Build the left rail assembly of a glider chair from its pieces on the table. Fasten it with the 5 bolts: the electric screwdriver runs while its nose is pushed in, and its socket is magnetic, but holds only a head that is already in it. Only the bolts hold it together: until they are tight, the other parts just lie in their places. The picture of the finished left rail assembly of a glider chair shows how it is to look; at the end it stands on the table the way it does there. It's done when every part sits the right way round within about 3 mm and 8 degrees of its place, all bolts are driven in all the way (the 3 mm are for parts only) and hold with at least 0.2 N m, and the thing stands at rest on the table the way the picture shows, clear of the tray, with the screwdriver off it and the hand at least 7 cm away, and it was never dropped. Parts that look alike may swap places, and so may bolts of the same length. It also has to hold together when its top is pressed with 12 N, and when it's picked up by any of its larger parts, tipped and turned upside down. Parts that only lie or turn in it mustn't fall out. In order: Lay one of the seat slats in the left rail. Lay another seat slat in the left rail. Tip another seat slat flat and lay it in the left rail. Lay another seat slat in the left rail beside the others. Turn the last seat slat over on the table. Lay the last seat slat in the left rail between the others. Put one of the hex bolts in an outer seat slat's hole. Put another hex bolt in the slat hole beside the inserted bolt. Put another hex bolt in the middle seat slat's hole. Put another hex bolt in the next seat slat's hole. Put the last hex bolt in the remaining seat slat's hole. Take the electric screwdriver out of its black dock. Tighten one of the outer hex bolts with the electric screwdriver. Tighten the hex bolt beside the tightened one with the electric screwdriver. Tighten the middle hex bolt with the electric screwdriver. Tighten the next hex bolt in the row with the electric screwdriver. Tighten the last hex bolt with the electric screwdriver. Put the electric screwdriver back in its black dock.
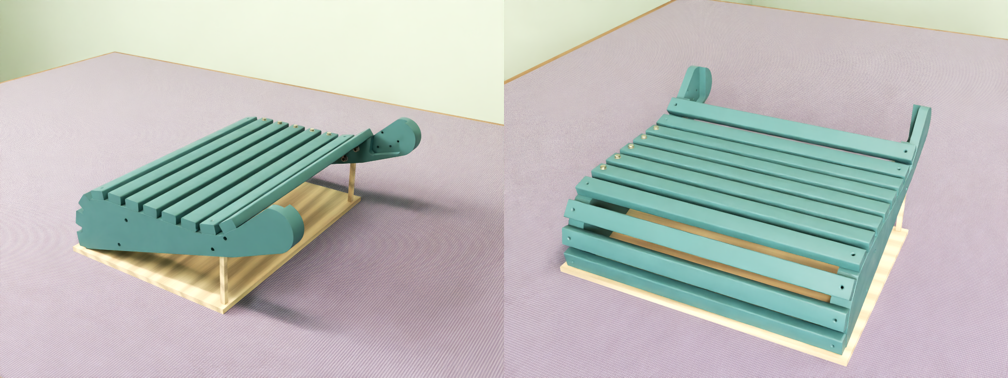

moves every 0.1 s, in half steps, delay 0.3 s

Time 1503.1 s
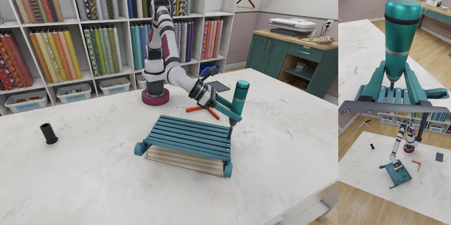C534 R560588374586547481477503403038

hold
hold
hold
hold
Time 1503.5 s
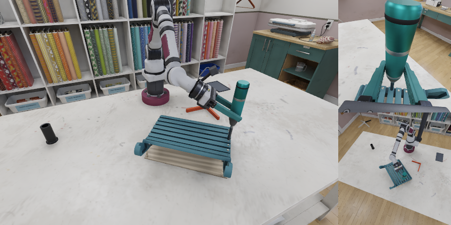C534 R560588374586547481477503403038

hold
hold
hold
hold
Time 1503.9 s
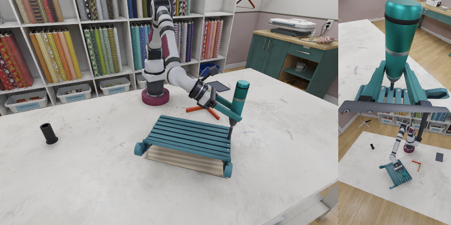C534 R560588374586547481477503403038

hold
hold
hold
hold
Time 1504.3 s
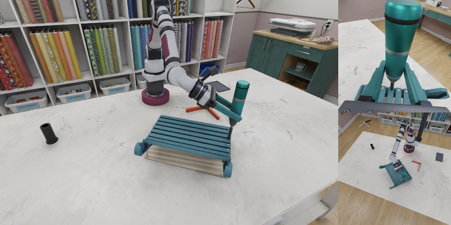C534 R560588374586547481477503403038

hold
hold
hold
hold
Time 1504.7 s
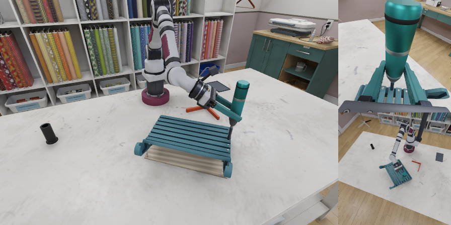C534 R560588374586547481477503403038

hold
hold
hold
hold
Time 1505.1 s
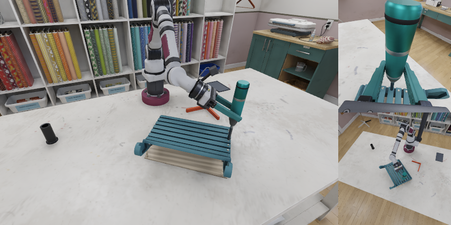C534 R560588374586547481477503403038

hold
hold
hold
hold
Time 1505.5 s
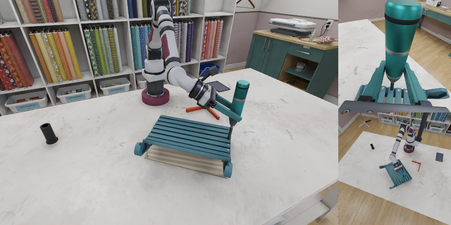C534 R560588374586547481477503403038

hold
hold
hold
hold
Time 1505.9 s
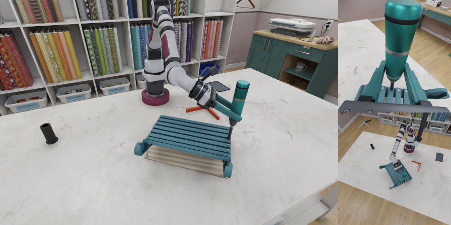C534 R560588374586547481477503403038

hold
hold
hold
hold
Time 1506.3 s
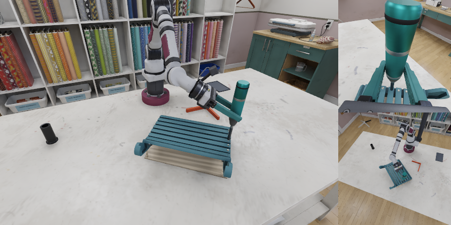C534 R560588374586547481477503403038

hold
hold
hold
hold
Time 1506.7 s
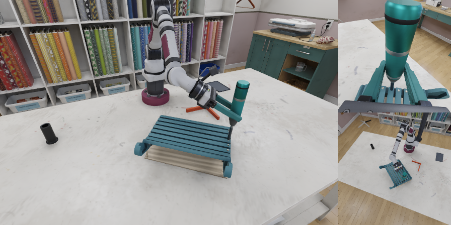C534 R560588374586547481477503403038

hold
hold
R501498502
hold
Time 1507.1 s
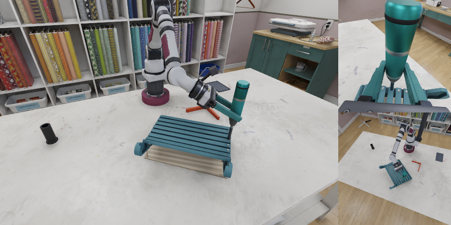C534 R560588374586547481477503403038

R501498502
R501500502
hold
hold
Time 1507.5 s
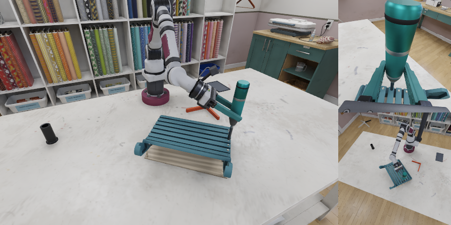C534 R560588374586547481477503403038

hold
hold
hold
hold
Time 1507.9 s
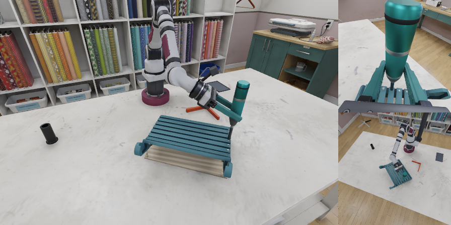C534 R560589374586547481477503403038

hold
hold
hold
hold
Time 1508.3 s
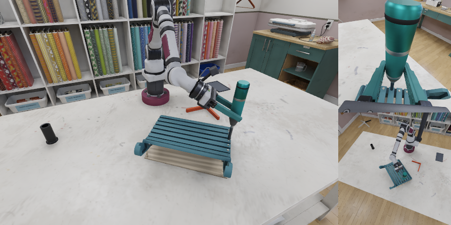C534 R560589374586547481477503403038

hold
hold
hold
hold
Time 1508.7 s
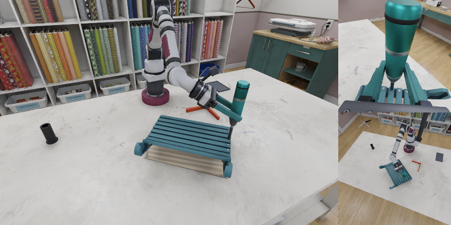C534 R560589374586547481477503403038

hold
hold
hold
hold
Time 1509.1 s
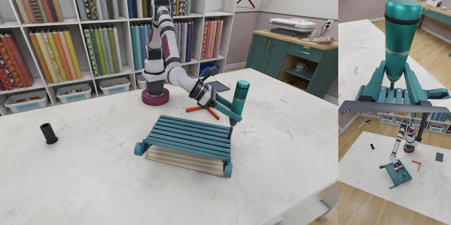C534 R560589374586547481477503403038

hold
hold
hold
hold
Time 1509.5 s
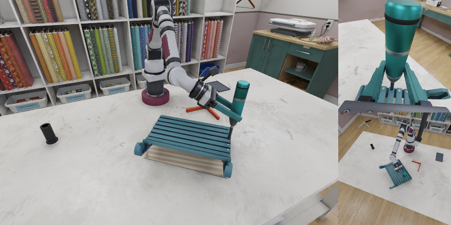C534 R560589374586547481477503403038

hold
hold
hold
hold
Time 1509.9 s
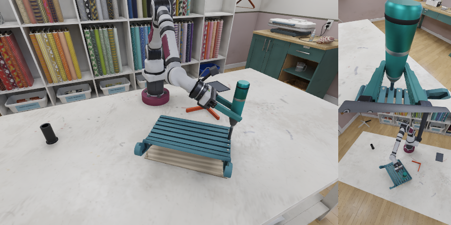C534 R560589374586547481477503403038

hold
hold
hold
hold
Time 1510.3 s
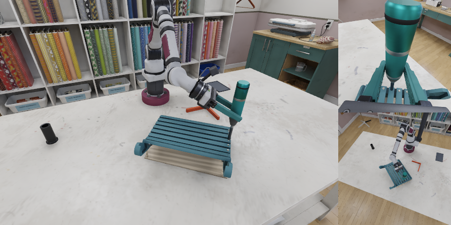C534 R560589374586547481477503403038

hold
hold
hold
hold
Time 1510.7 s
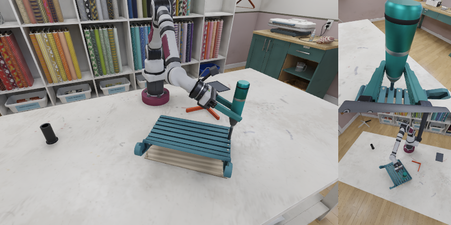C534 R560589374586547481477503403038

hold
hold
hold
hold
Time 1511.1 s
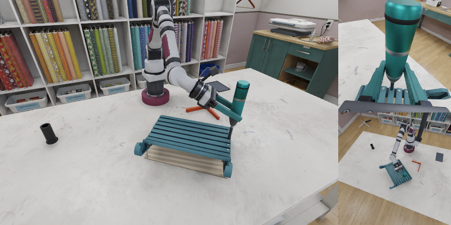C534 R560589374586547481477503403038

hold
hold
hold
R500502500
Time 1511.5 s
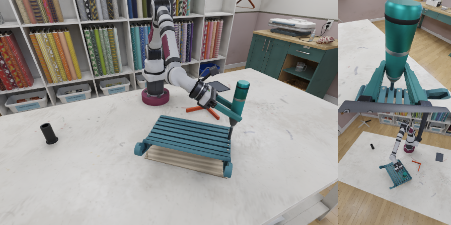C534 R560589374586547481477503403038

hold
R500504500
R500506500
R500506500
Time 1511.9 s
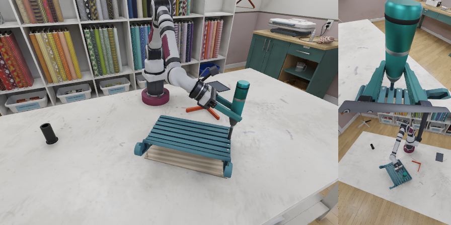C534 R560589374586547481477503403038

hold
hold
hold
R500504500
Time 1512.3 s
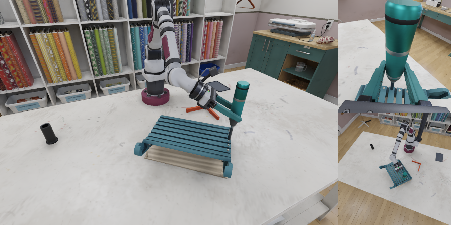C534 R560589374586547481477503403038

hold
hold
hold
R500504500
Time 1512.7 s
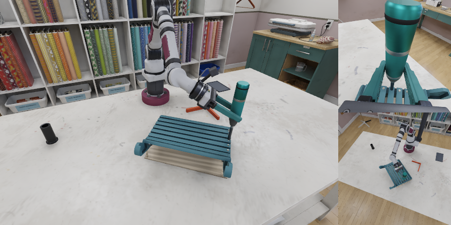C534 R560589374586547481477503403038

hold
hold
hold
R500504500
